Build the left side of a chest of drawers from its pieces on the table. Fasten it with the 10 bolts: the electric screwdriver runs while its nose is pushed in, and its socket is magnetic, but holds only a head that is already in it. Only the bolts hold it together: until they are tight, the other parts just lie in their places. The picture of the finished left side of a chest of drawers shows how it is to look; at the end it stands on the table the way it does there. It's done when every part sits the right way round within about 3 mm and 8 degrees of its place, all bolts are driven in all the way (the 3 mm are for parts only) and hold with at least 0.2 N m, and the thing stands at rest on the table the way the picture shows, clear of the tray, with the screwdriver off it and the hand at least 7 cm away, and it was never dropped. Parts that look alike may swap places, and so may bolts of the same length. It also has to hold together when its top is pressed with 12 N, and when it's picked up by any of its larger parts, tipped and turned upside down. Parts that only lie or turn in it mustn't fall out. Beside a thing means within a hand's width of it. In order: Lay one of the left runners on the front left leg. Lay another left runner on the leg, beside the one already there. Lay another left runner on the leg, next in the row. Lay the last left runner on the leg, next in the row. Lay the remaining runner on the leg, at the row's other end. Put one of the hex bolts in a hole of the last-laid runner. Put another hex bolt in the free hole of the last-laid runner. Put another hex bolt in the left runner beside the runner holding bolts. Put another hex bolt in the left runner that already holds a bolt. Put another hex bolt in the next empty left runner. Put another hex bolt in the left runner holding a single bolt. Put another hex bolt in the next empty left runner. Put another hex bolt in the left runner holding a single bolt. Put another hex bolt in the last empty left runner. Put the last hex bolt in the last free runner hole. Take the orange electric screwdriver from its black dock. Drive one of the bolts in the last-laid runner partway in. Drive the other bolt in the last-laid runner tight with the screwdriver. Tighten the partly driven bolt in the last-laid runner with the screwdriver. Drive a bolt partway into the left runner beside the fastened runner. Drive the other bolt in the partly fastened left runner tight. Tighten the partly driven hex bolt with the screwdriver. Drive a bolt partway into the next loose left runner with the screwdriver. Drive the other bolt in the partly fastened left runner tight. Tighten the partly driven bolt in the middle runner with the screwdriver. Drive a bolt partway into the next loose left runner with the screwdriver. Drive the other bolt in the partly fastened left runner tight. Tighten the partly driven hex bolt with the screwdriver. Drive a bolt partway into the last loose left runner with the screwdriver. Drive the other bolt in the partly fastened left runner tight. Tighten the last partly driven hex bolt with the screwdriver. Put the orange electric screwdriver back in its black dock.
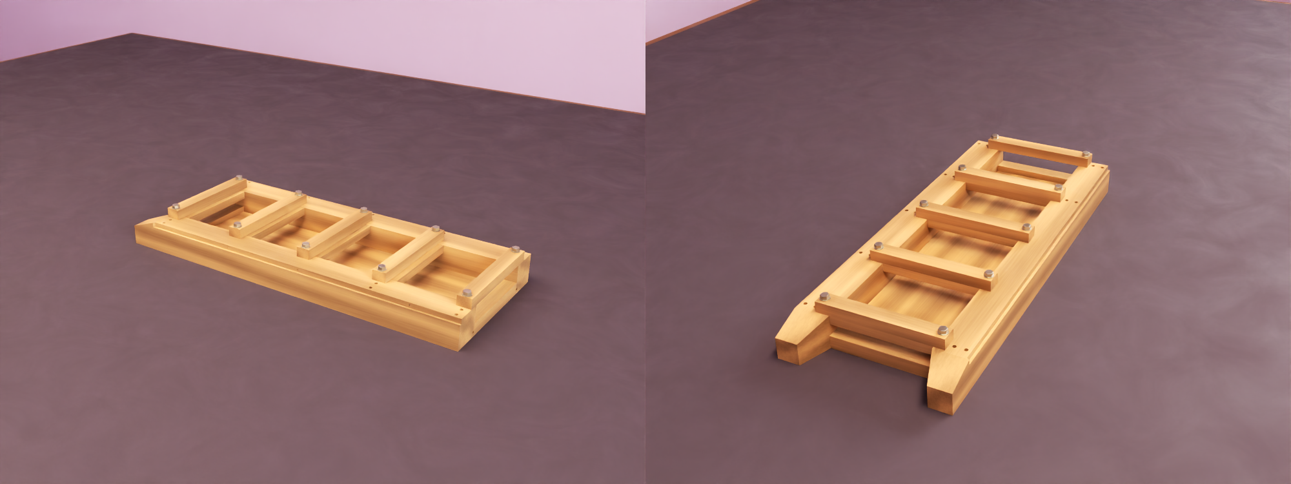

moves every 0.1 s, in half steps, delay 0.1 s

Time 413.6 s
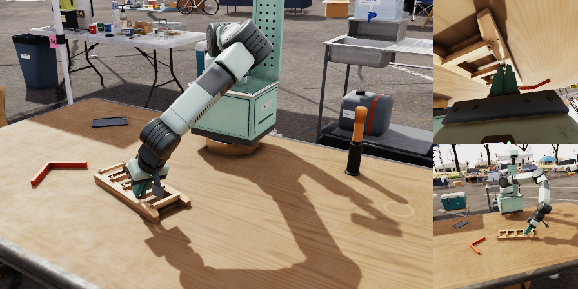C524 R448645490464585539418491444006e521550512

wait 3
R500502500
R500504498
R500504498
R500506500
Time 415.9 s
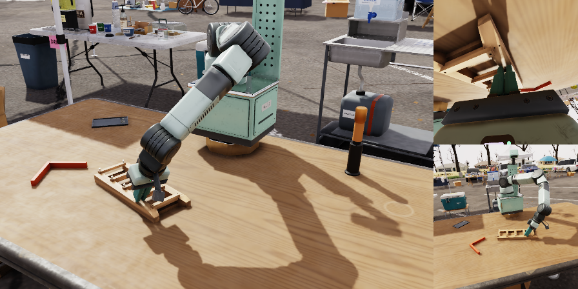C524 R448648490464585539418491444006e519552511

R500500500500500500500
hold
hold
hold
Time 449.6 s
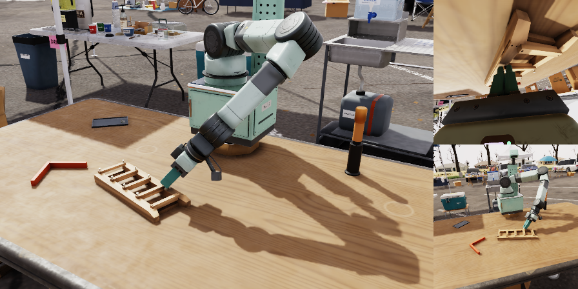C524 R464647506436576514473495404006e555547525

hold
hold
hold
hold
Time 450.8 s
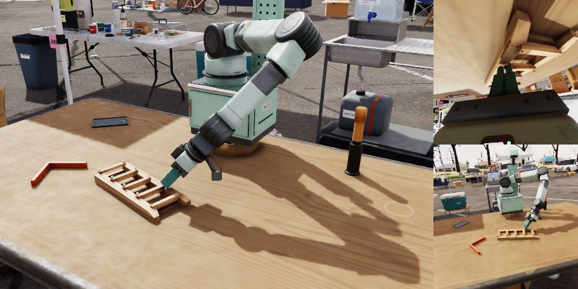C524 R464647506436576514473495404006e556547525

hold
hold
hold
R502504502
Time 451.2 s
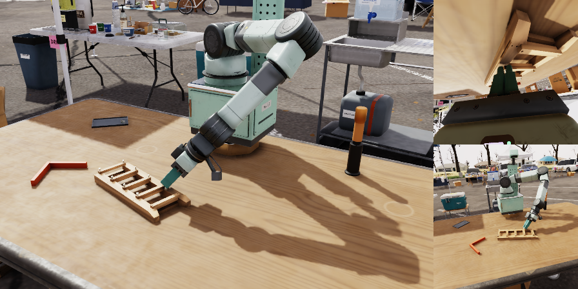C524 R464647506436576514473495404006e556547525

hold
R500502502
hold
hold
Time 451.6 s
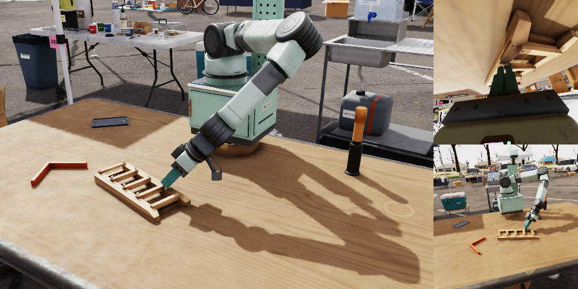C524 R464647506436576514473495404006e556547525

hold
hold
hold
hold
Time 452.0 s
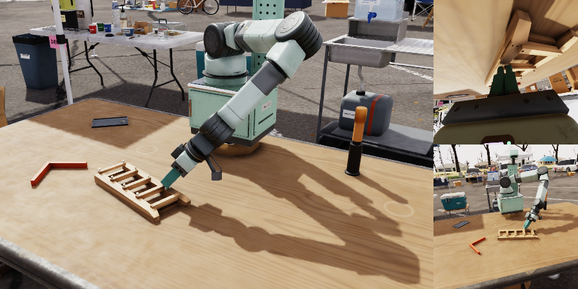C524 R464647506436576514473495404006e555547525

hold
hold
R498504500
hold
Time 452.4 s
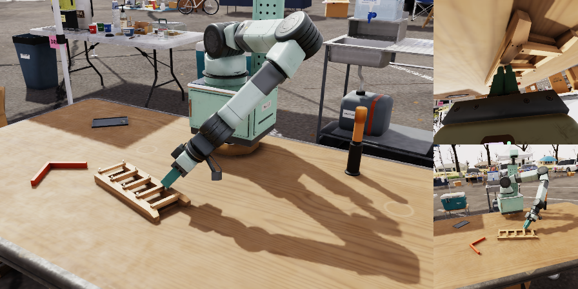C524 R464647506436576514473495404006e555547525

hold
hold
hold
hold
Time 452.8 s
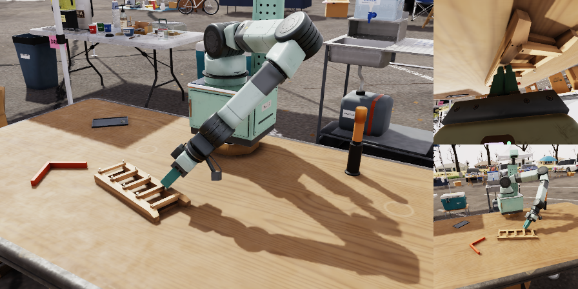C524 R464647506436576514473495404006e555547525

hold
hold
hold
R498502502
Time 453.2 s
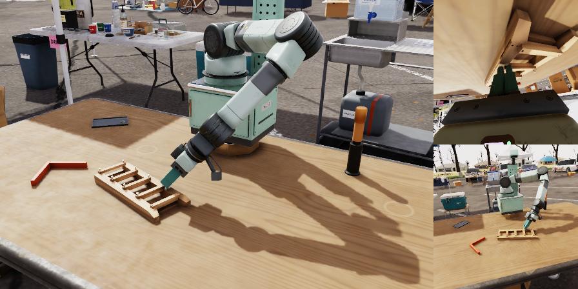C524 R464647506436576514473495404006e555547525

hold
R498502500
hold
hold
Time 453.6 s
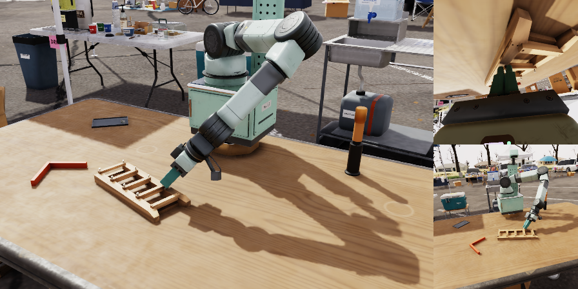C524 R464647506436576514473495404006e555547524

hold
hold
hold
hold
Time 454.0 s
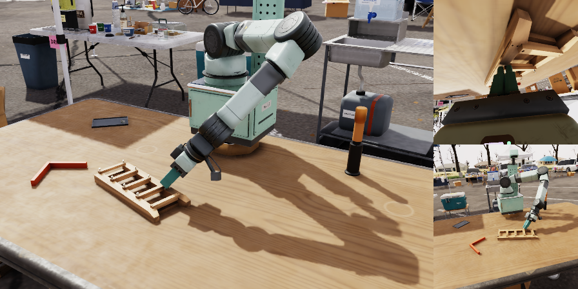C524 R464647506437576514473495404006e555547524

R500502500
hold
R500502500
R500502500
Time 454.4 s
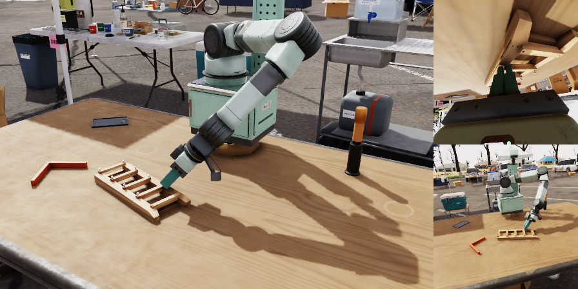C524 R464647506436576514473495404006e555547524

hold
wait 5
R500502500
hold
R500504500
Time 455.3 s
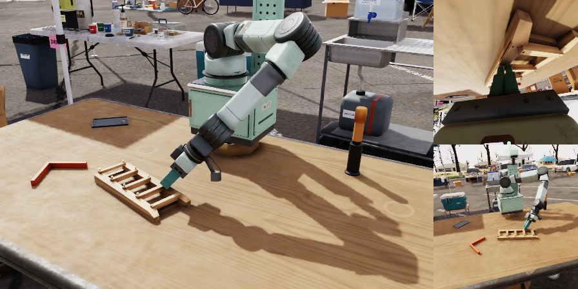C524 R464648506436576514473495404006e555547524

hold
R500502500
R500500500
hold
